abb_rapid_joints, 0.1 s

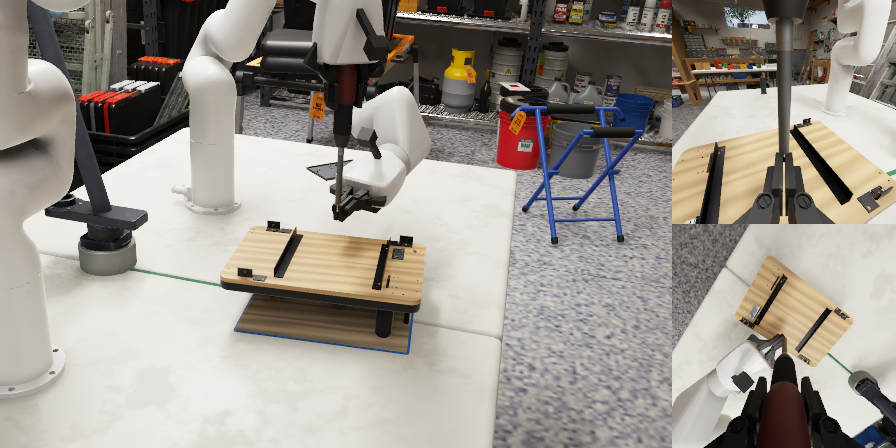R joints -2 9 52 88 -7 86 100, 420 26 361, 1 0 -100, -76 -64 -1, 34. L joints 145 -27 -135 130 67 69 -145, 427 47 163, -26 -95 -18, -96 27 0, 2. Camera 670 -1010 610, -22 89 -40, 96 26 5
T_ROB_R: MoveAbsJ [-2.2,8.8,52.0,88.2,-7.4,86.1,99.9], vmax, fine, tool0;
T_ROB_R: g_MoveTo 34.1;
T_ROB_L: MoveAbsJ [145.1,-27.4,-134.5,129.8,66.7,69.2,-144.8], vmax, fine, tool0;
T_ROB_L: g_MoveTo 1.9;

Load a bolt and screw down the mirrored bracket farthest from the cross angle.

T_ROB_R: MoveAbsJ [-2.1,8.8,52.0,88.1,-7.5,86.1,99.9], vmax, fine, tool0;
T_ROB_R: g_MoveTo 0.0;
T_ROB_L: g_MoveTo 5.9;
